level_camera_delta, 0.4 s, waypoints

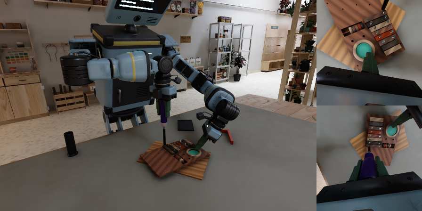R 14 275 723, 1 100 0, 75 -1 -66, 35. L 163 428 693, -53 84 6, 12 0 99, 0. Base. Camera 472, -1 31 95, 100 3 0

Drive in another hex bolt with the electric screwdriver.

R502502504500500500486 L500509502501500499501 B500500500
